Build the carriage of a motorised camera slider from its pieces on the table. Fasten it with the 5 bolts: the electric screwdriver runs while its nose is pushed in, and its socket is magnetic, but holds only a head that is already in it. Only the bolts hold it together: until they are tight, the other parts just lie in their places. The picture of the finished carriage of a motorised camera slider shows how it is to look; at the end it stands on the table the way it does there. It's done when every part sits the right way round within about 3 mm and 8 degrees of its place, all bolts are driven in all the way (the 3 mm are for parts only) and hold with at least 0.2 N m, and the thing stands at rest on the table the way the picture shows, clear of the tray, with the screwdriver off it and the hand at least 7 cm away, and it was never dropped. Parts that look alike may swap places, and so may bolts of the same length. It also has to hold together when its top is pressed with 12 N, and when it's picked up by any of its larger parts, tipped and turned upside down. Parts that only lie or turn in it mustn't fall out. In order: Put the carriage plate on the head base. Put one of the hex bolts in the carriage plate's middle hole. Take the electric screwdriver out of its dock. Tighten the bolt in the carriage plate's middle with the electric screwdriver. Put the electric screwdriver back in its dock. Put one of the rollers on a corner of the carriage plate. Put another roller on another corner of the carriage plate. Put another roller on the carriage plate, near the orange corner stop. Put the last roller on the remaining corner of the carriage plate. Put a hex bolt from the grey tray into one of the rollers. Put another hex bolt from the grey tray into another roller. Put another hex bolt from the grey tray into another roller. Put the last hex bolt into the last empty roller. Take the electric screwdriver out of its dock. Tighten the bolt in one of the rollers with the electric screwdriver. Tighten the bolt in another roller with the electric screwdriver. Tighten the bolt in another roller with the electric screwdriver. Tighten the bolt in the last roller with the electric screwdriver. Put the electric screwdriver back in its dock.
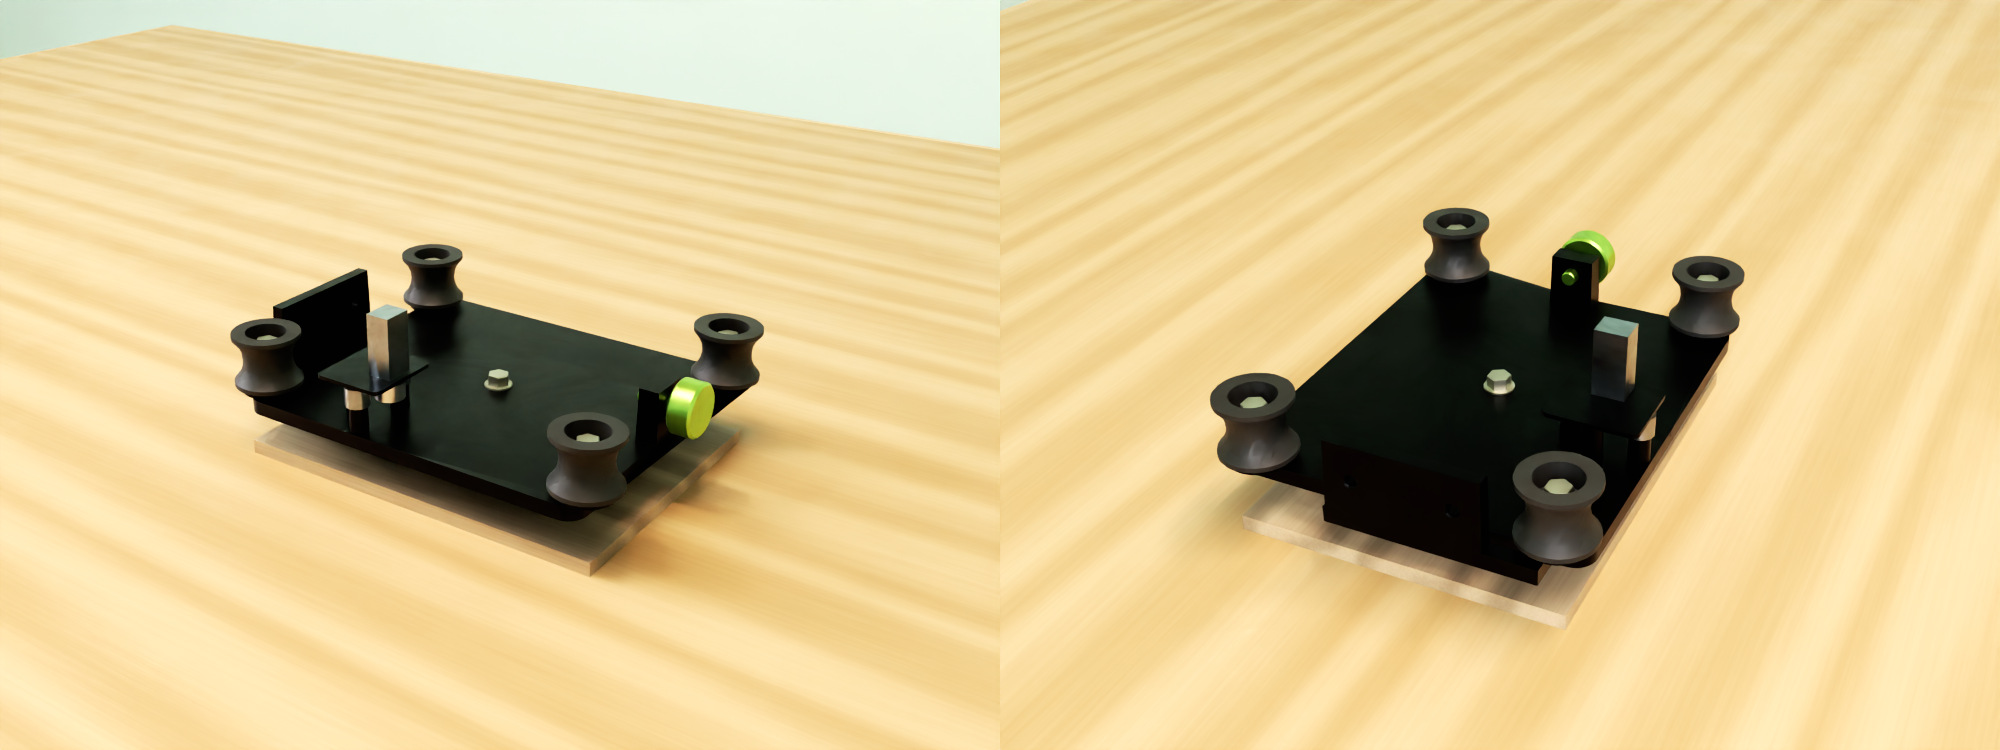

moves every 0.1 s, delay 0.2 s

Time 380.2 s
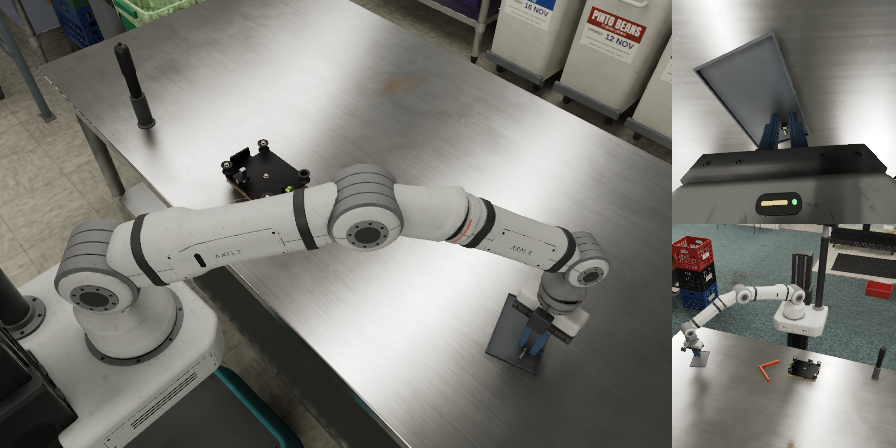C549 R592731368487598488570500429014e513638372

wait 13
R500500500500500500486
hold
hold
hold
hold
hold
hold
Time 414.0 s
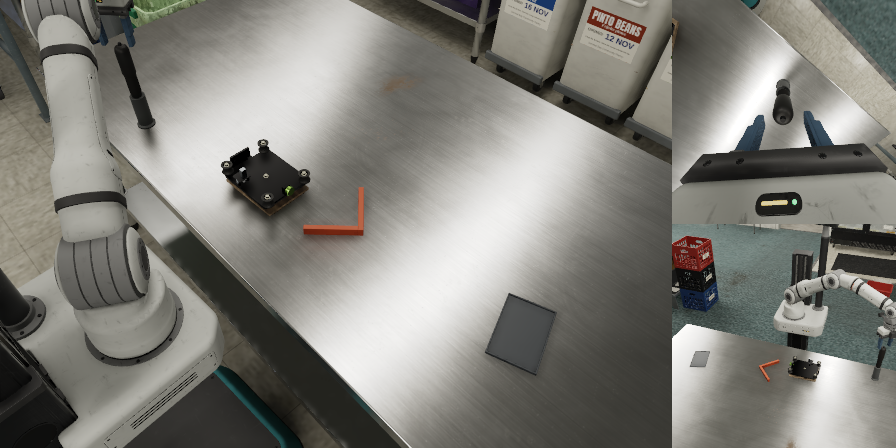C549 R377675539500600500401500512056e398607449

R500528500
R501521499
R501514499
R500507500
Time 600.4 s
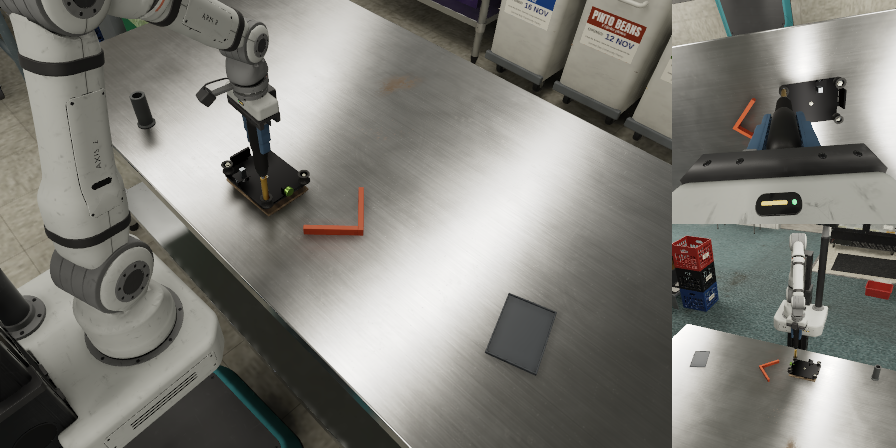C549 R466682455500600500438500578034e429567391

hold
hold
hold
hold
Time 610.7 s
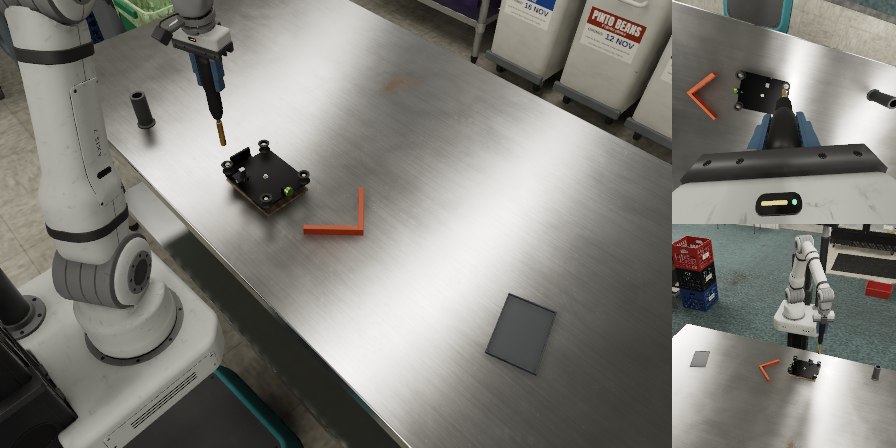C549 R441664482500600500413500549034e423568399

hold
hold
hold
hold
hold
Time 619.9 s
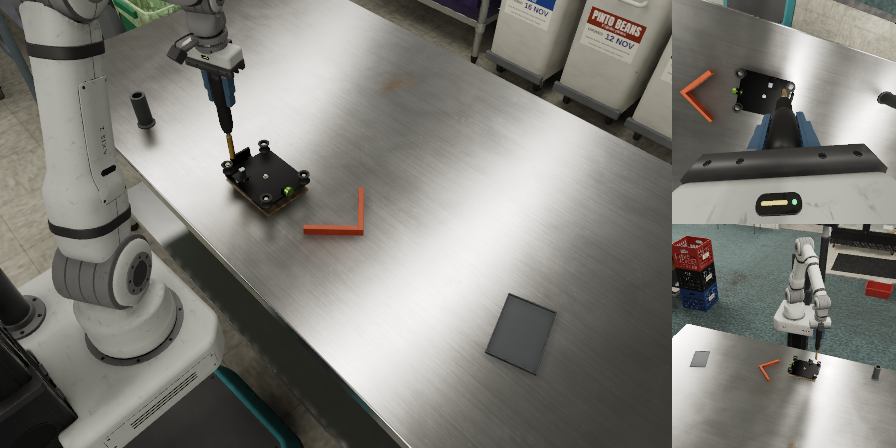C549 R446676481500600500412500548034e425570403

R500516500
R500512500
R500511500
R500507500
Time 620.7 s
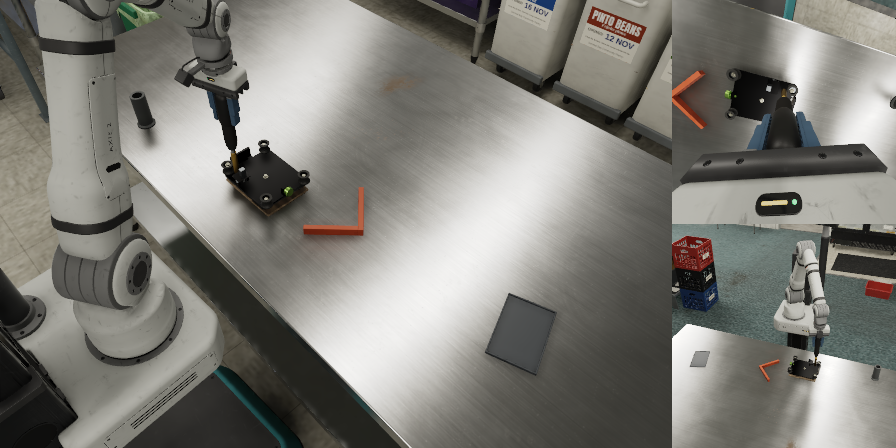C549 R446686482500600500412500548034e427572408

hold
R500499500
hold
hold
hold
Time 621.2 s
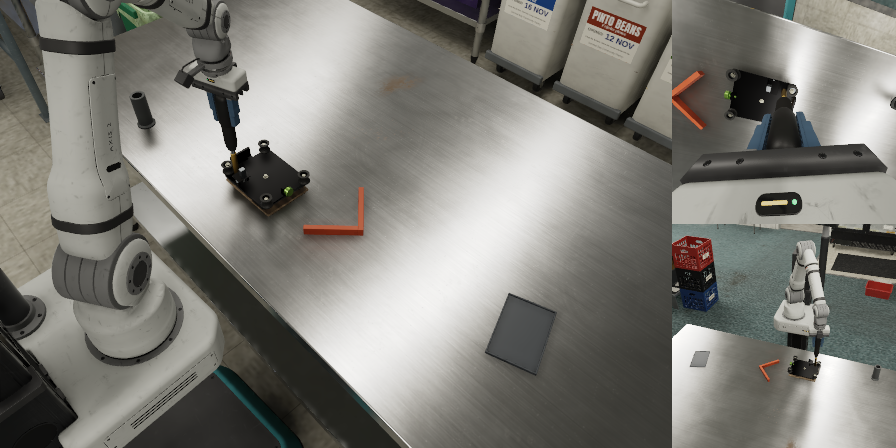C549 R446686482500600500412500548034e427573409

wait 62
R499499499
R498499498
hold
R499498499
hold
R499499500
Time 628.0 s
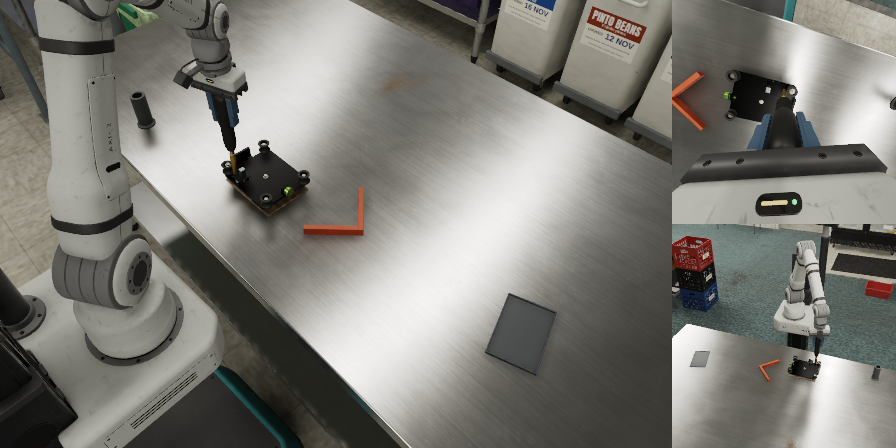C549 R445686481500600500412500548034e426572408

hold
hold
hold
R499498500
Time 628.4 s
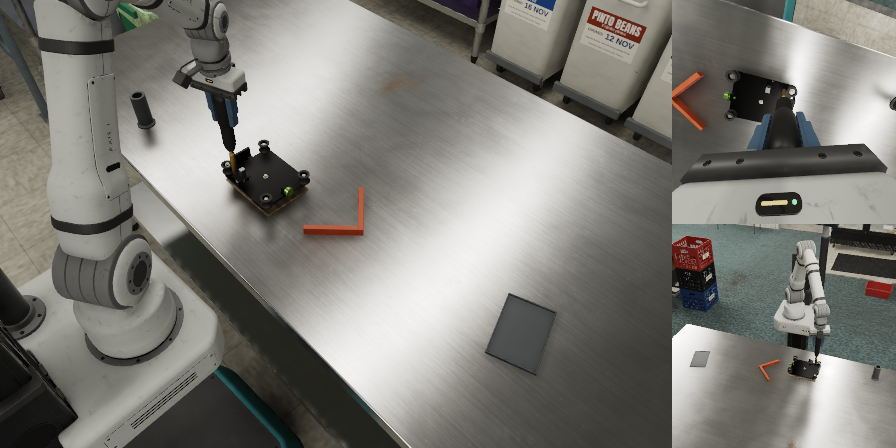C549 R445686481500600500412500548034e426572408

hold
hold
R500499500
hold
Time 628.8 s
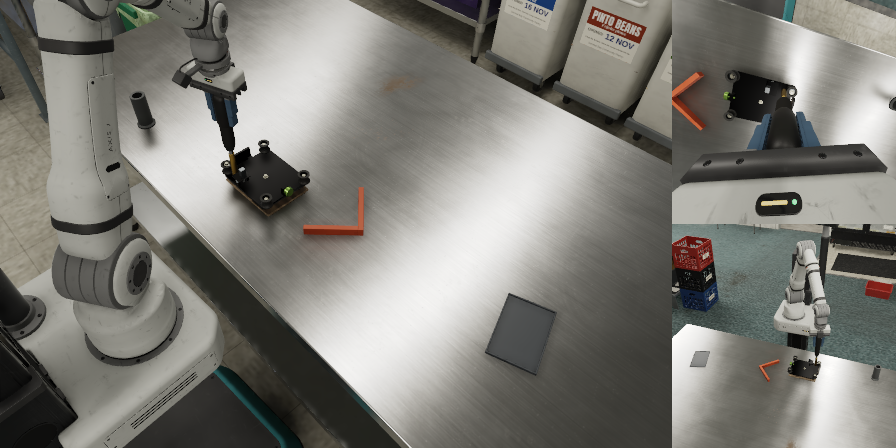C549 R445686481500600500412500548034e426572408

hold
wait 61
R500496500
R501488499
R501478499
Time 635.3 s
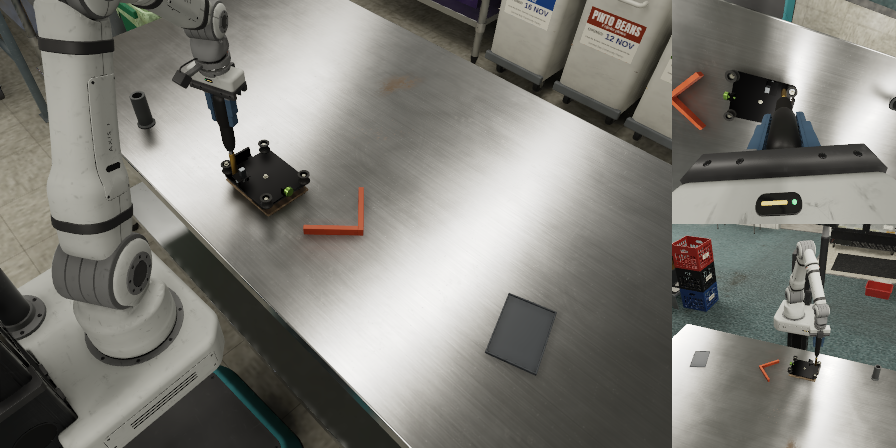C549 R445686481500600500412500548034e426572408

R499469502499499500500
R495466506498499500500
R491466511497500500500
R488468512497500500500
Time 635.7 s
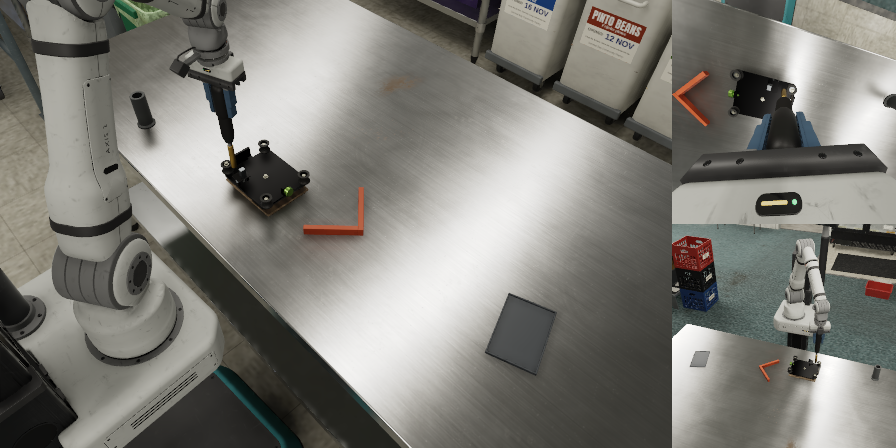C549 R445679481500600500412500548034e425571405

R489474511497500500500
R493483508
R497491504
hold
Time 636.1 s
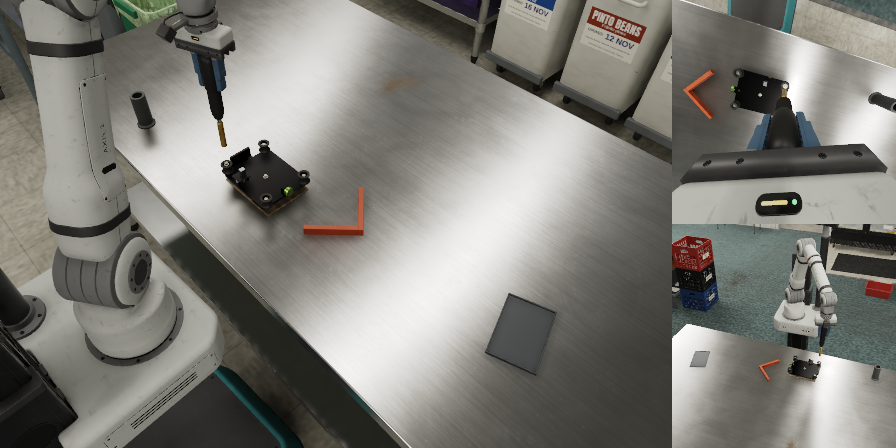C549 R440665486500600495412503547034e424571405

hold
hold
hold
hold
hold
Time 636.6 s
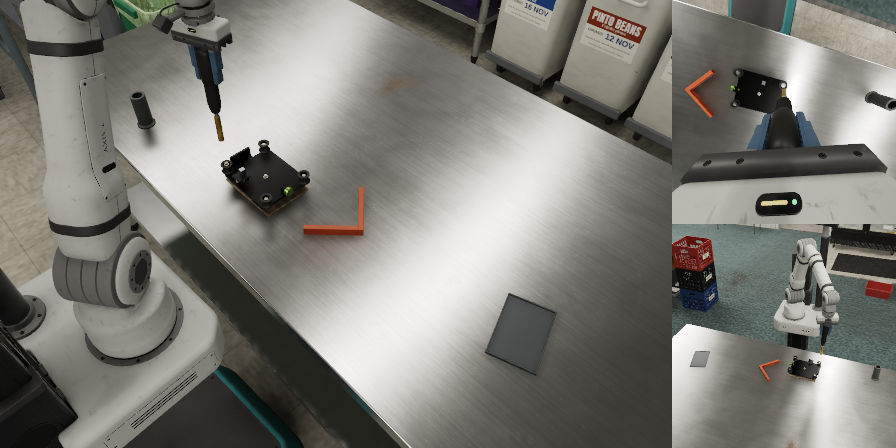C549 R440664487500600495412502547034e423571405

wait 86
R500500499
R500505499
R501511498
R501518498
R501522498
R501522499
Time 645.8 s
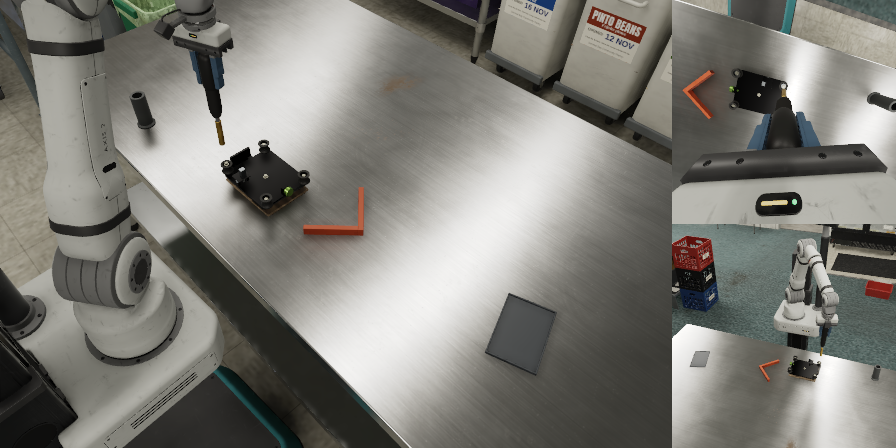C549 R440669486500600495412502547034e424571406

R500519499
R500514498
R499509498
R500504499
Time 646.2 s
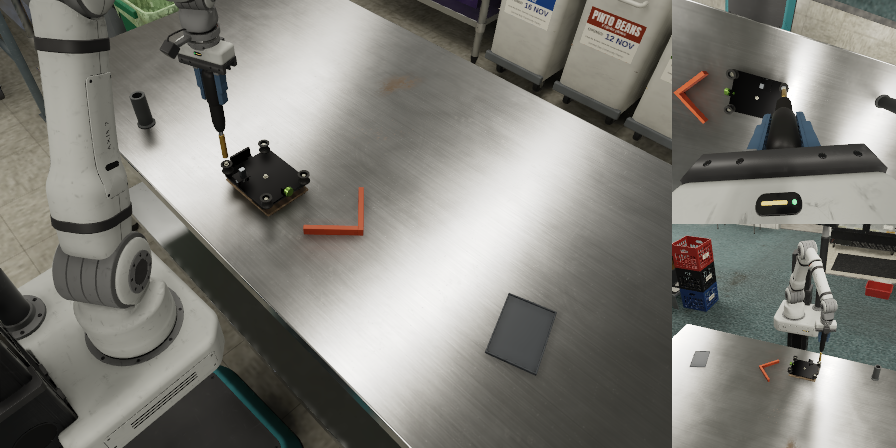C549 R440677486500600495412502547034e424572409

R500501499
hold
R500499500
hold
hold
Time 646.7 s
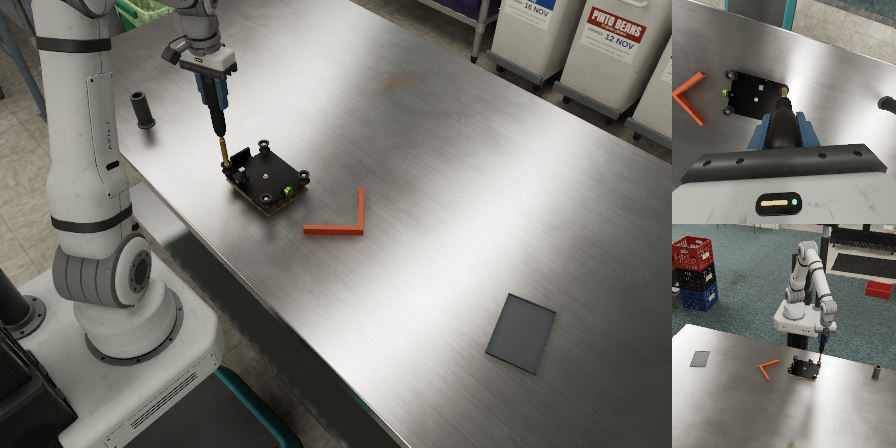C549 R440679486500600495412502547034e425573410

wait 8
R499500499
R499502499
R500503500
R500504500
R500505500
R499506499
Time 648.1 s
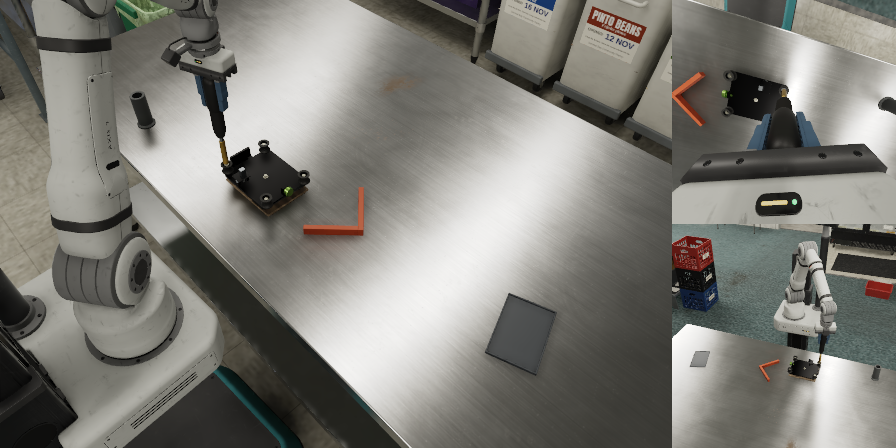C549 R440680486500600495412502547034e425573411

hold
hold
hold
hold
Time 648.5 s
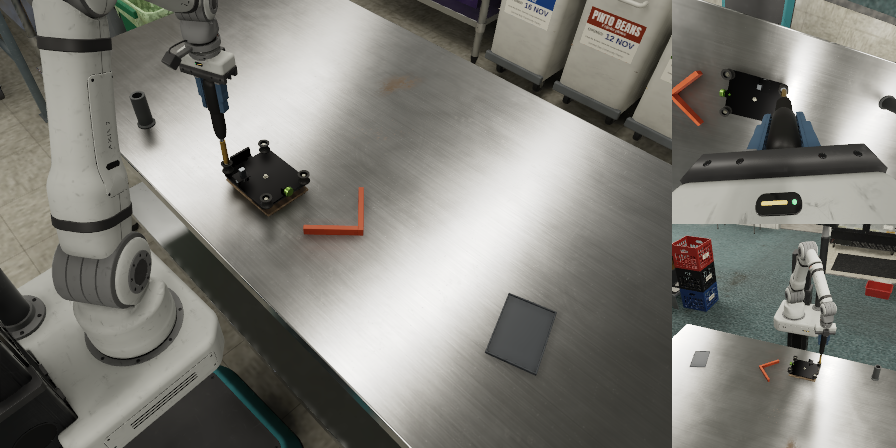C549 R440681486500600496412502547034e425573411

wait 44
R500502498
R501502499500500501500
hold
R501502500500500500500
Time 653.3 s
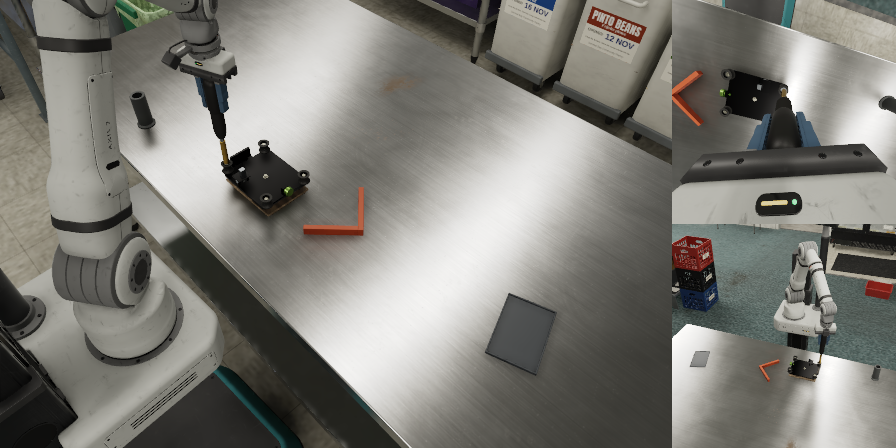C549 R440681486500600497412502547034e425573410

hold
R501503500501500500500
R501503499502500500500
R500502498
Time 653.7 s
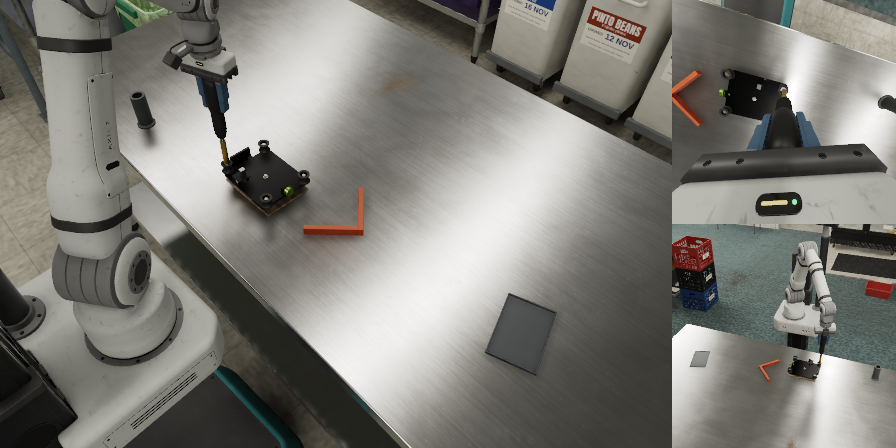C549 R440681486499600497412501547034e425573410

R499502497
R499501496
R500501495
R500501495
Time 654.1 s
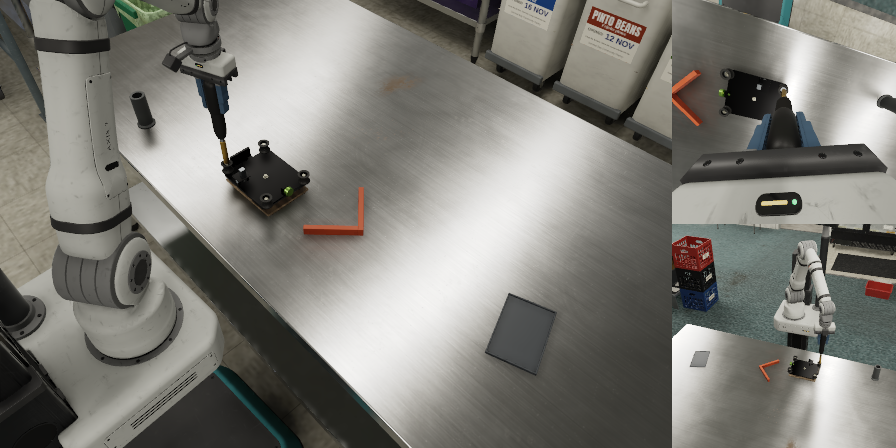C549 R440681485500600499412500547034e425573409

R499501495
R499502495
R499502495
hold
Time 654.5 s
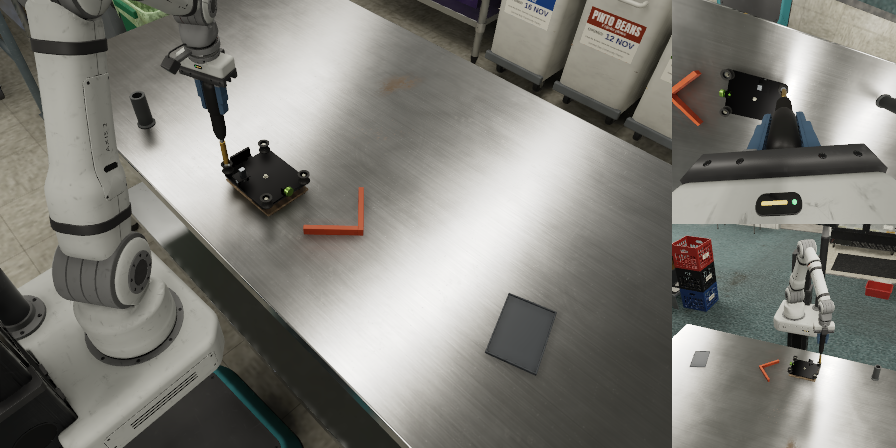C549 R440680484500600500412500547034e424572407

R499502497
hold
hold
hold
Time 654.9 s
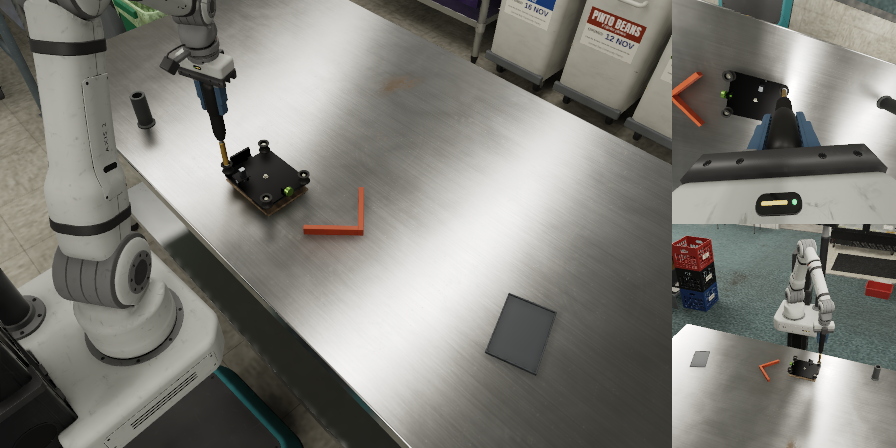C549 R440680483500600500412500548034e424571407

hold
hold
hold
hold
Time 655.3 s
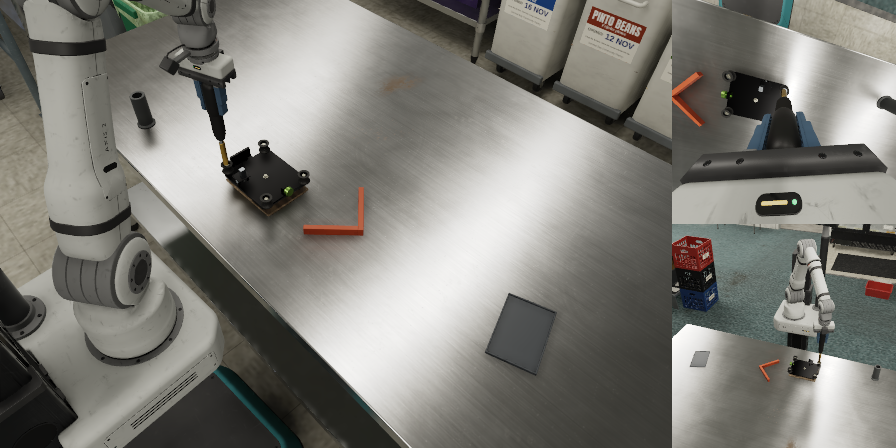C549 R440680483500600500412500547034e424571406

hold
hold
hold
hold
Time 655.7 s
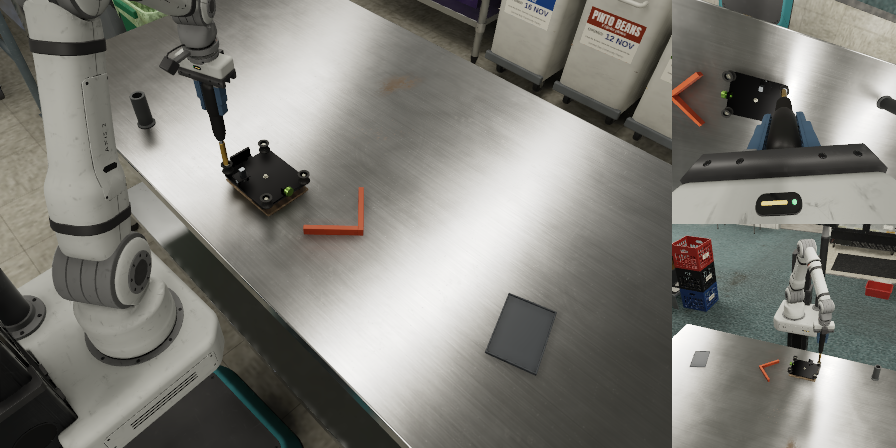C549 R440680483500600500412500547034e424571406

hold
hold
hold
hold
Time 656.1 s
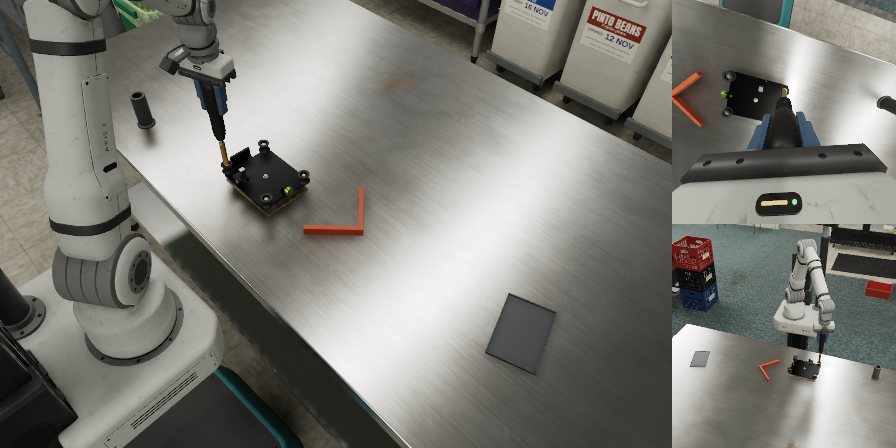C549 R440680483500600500412500547034e424571406

hold
hold
hold
hold
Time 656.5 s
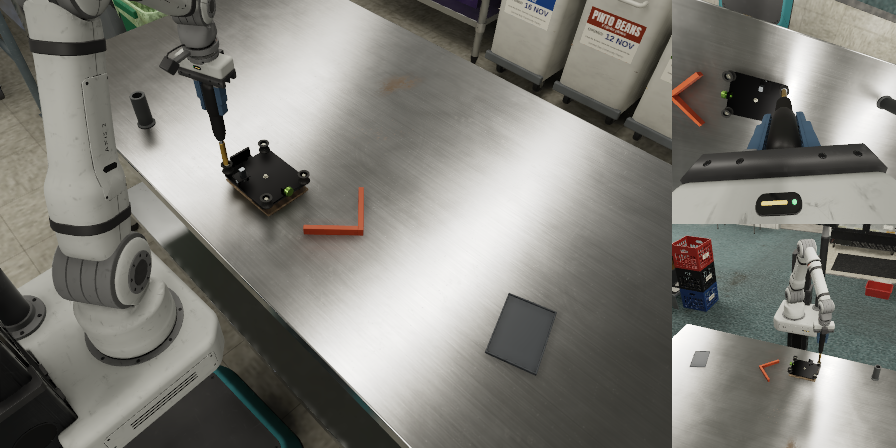C549 R440680483500600500412500547034e424571406

hold
hold
hold
hold
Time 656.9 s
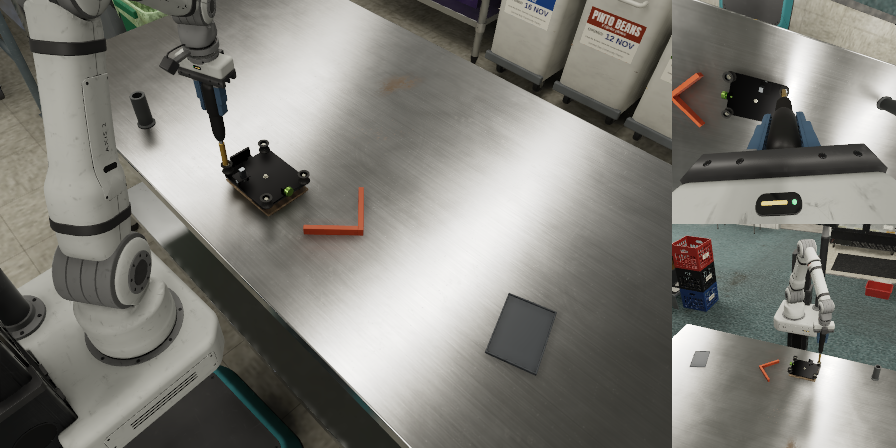C549 R440680483500600499412500547034e424571407

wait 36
R500503500
R500503501
R500504502
R501505502
R500505500
hold
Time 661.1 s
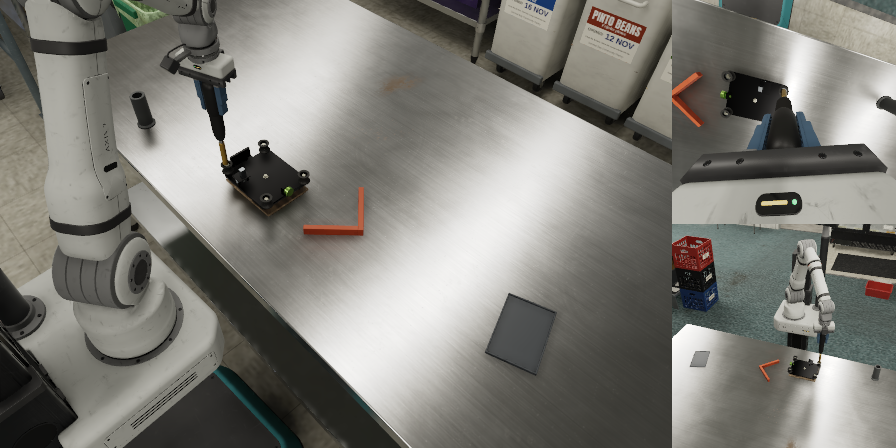C549 R440680484500600499412500547034e424572407

hold
R500502499
hold
hold
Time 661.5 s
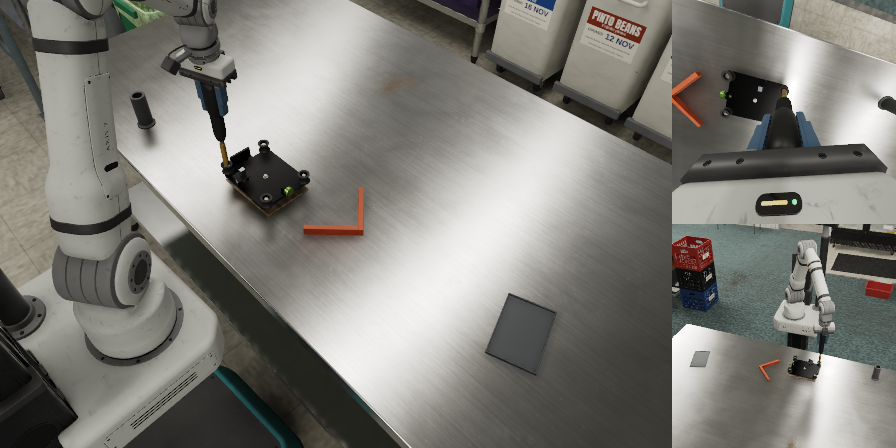C549 R440681484500600499412501547034e424572408

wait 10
R500503499
hold
R500504499
R499504500
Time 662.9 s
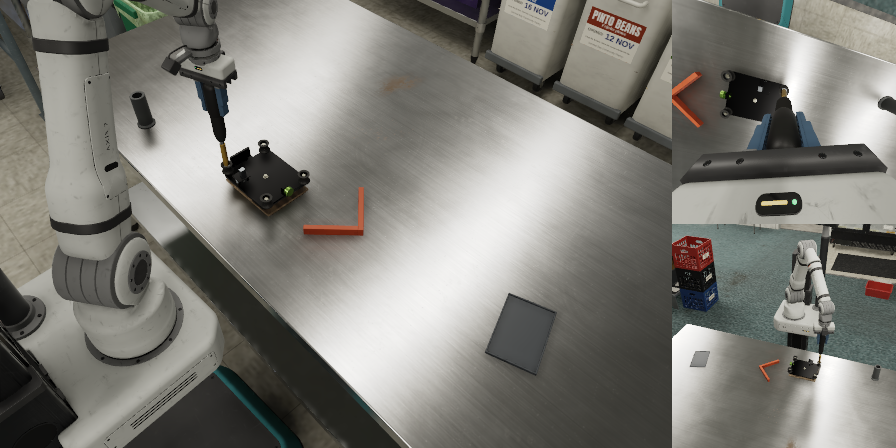C549 R440681484500600499412500547034e425572408

hold
R500504500
hold
R500504499
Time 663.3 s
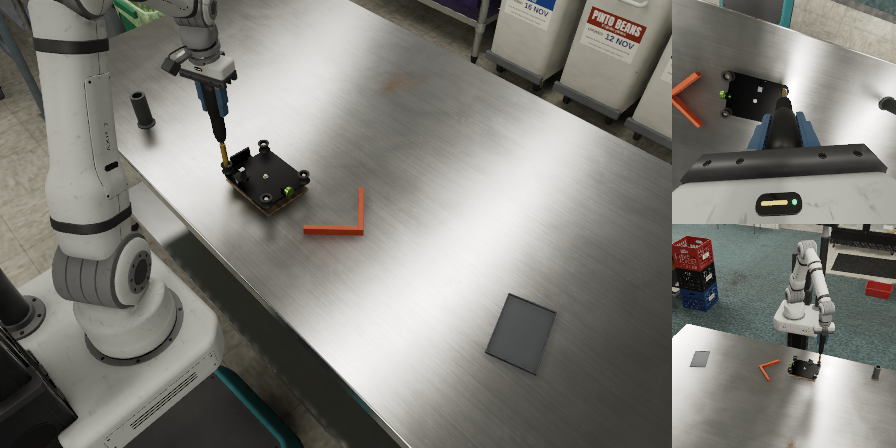C549 R440682484500600499412501547034e425572409

hold
R499504500
R500504500
hold
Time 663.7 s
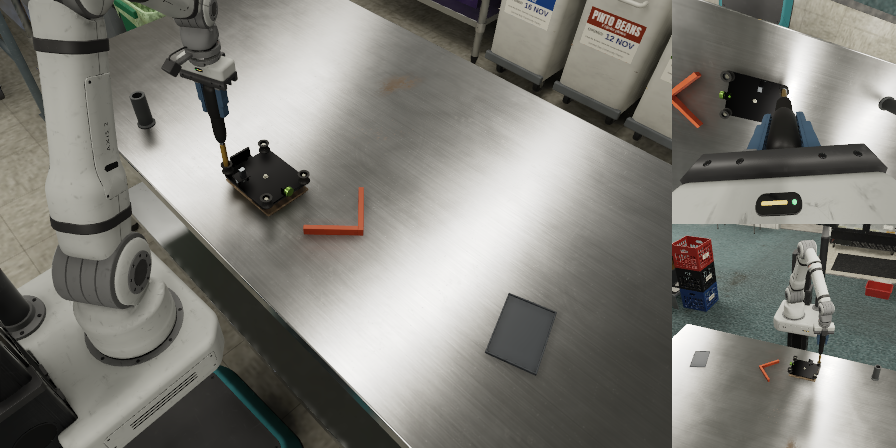C549 R440682484500600499412501547034e425572409

hold
hold
hold
hold
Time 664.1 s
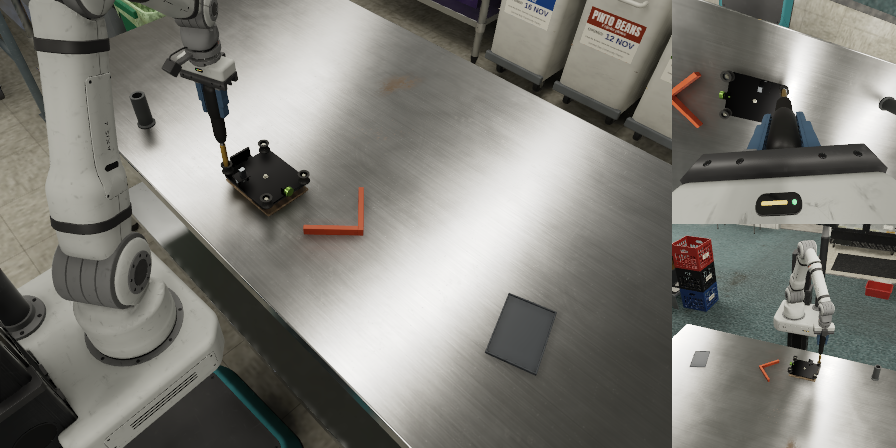C549 R440682484500600499412501547034e425572409

hold
hold
hold
hold
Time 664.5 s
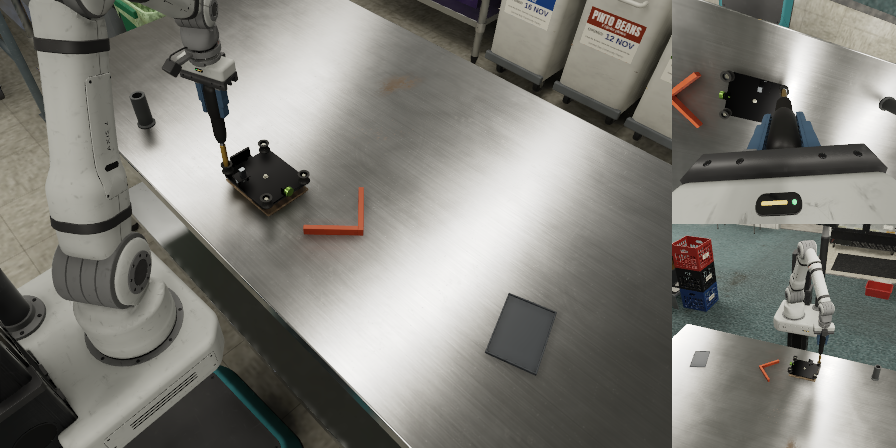C549 R440682484500600499412501547034e425572409

hold
R500505499
R499507499
R499507500
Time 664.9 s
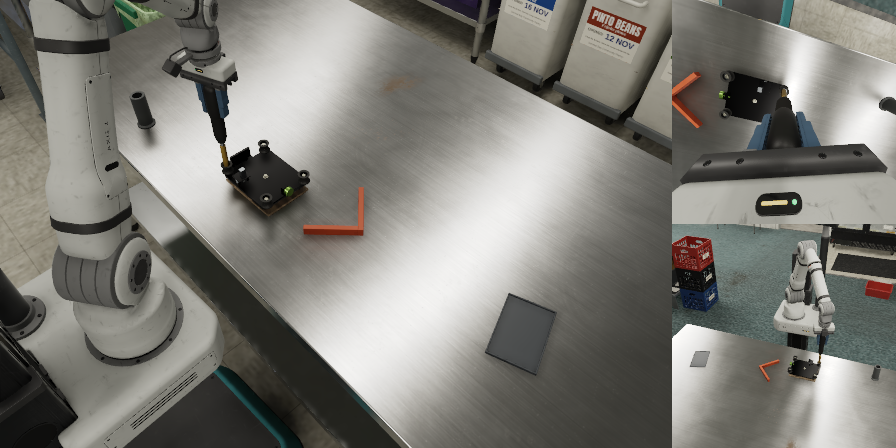C549 R440683484500600499412501547034e425572409

R500507500
R500508500
hold
R500509500
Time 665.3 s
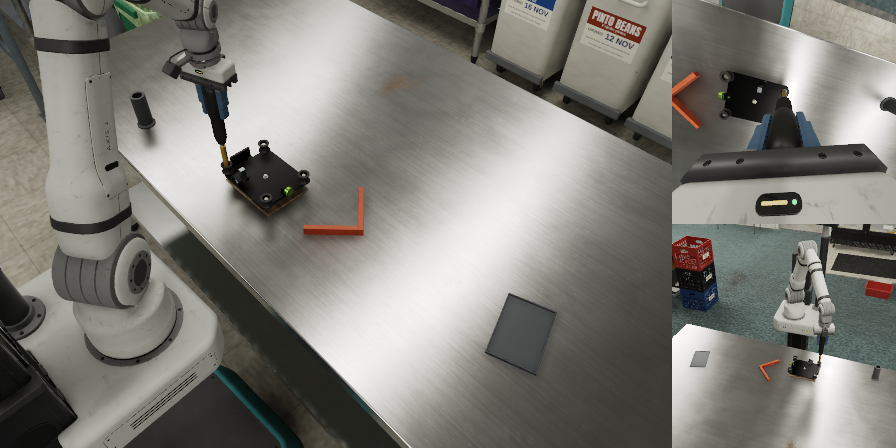C549 R440683484500600499412501547034e425573409

hold
R500509500
hold
hold
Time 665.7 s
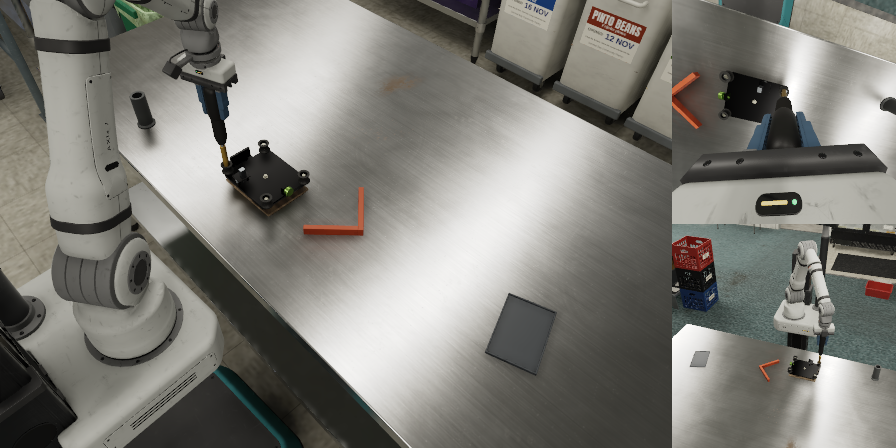C549 R440684484500600499412501547034e425573410

R500509500
hold
hold
hold
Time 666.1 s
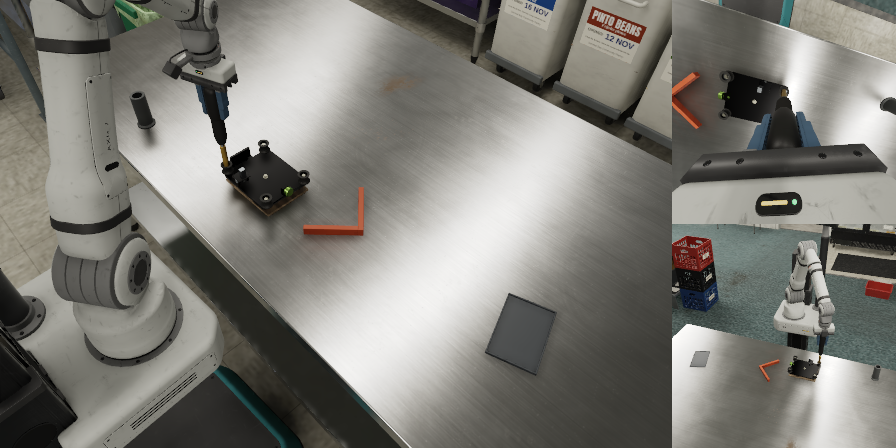C549 R440684484500600499412501547034e425573410

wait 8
R500507500500498500500
R500502500500496500500
R501477500500496500500
R502449501
R502451500
R500476499
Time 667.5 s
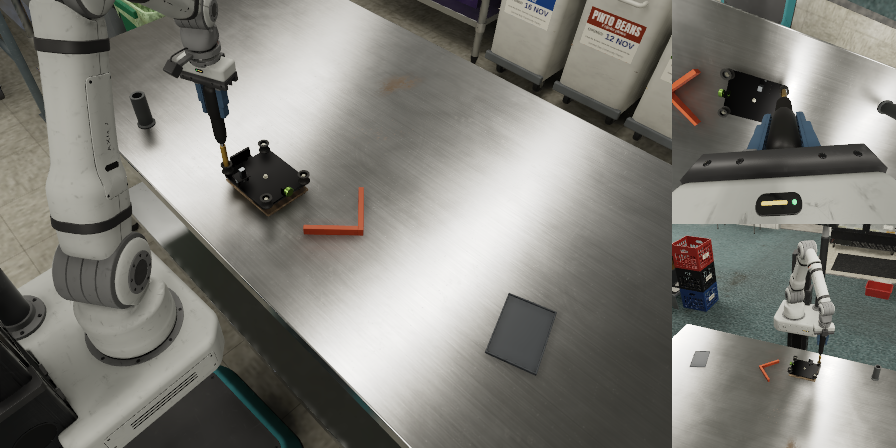C549 R440678484500600498410501543034e424571405

hold
hold
hold
hold
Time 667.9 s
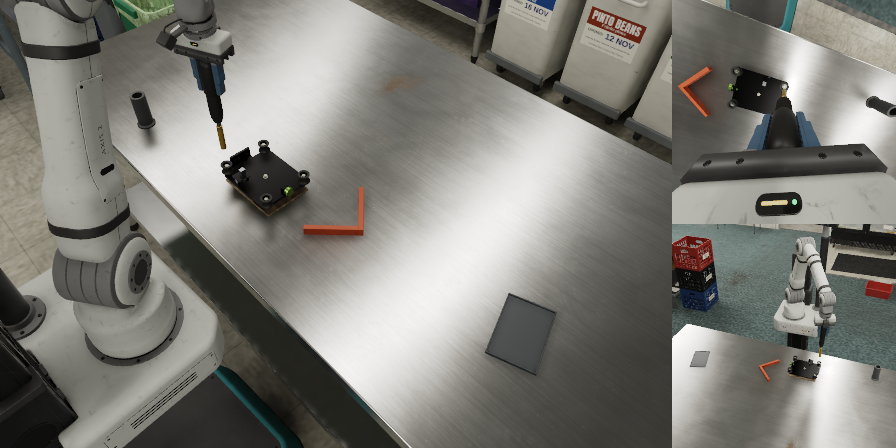C549 R441668484500600499410501543034e423570402

hold
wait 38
R499498501
R493498506500499500500
R484499513500497500500
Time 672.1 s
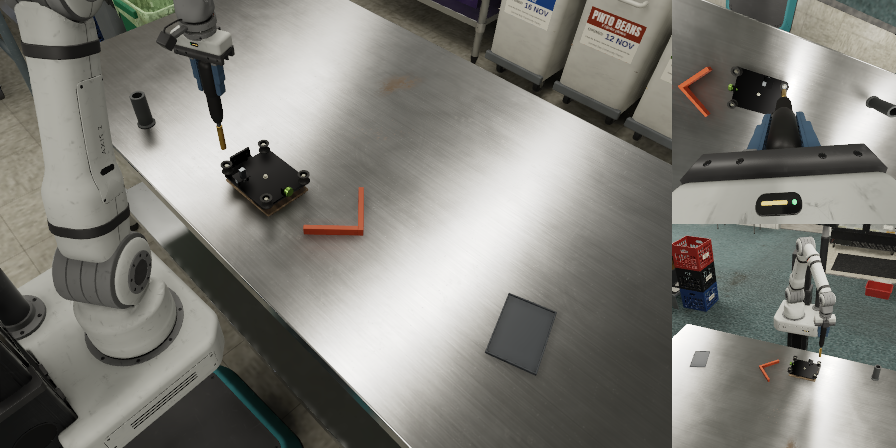C549 R440668484500600499410501543034e423570402

R474499522500496500500
R466499528500495500500
R462498532501494500500
R460497534501493500500
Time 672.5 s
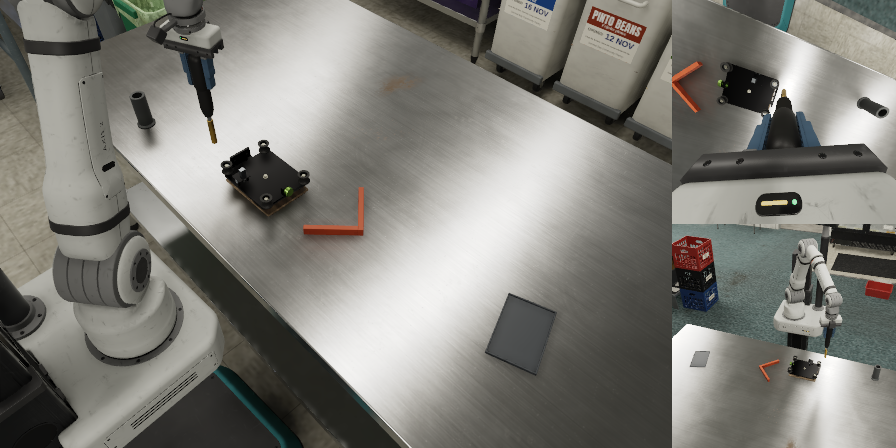C549 R431668493500600498408501539034e421572409

R460497534500493501500
R459498534500493501500
R458498534501494500500
R458498533501494500500
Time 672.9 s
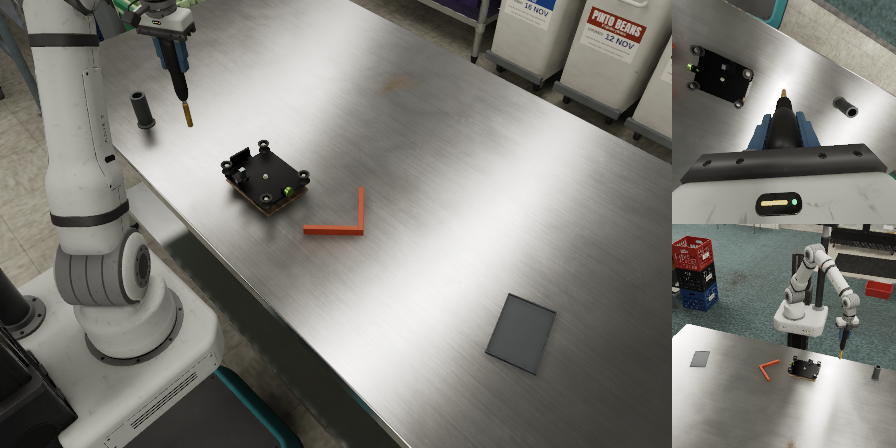C549 R416668505500600498405501530034e417576417

R459497533501493500500
R461498534501493501500
R460497534501494501500
R460498534501494500500
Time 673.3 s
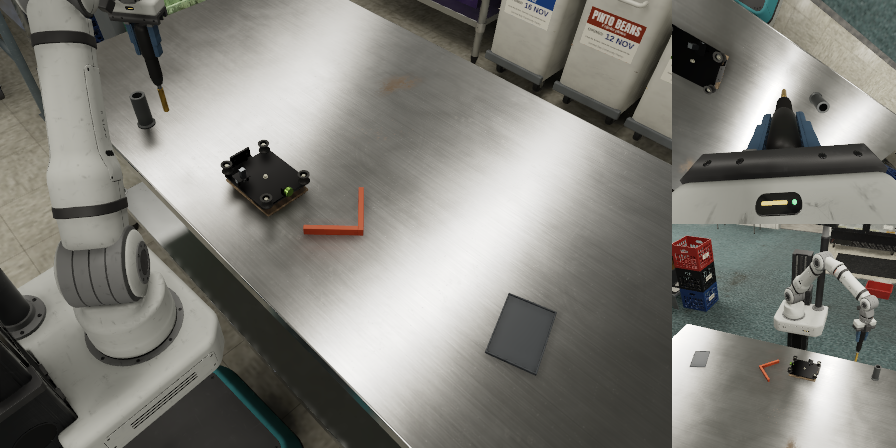C549 R399667520501600499402501521034e410584429

R462498531501494500500
R467499527501494500500
R476499520
R484500514500498500500
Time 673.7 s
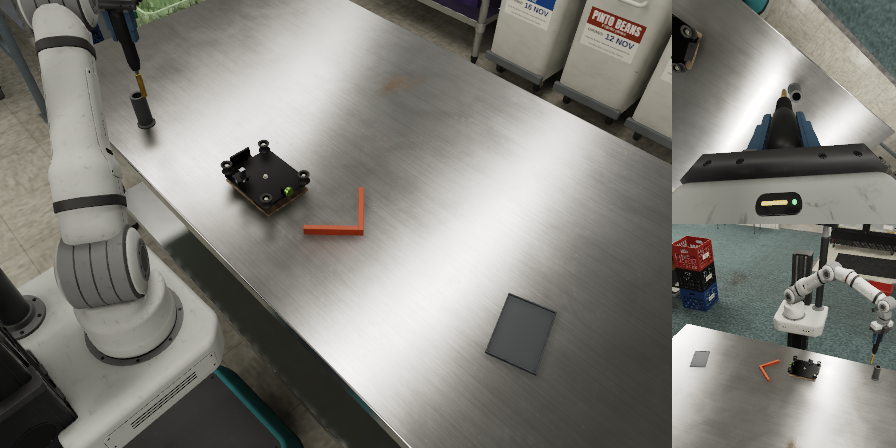C549 R382667535500600500401500511034e401600444

R492499508
R497499503500499501500
hold
hold
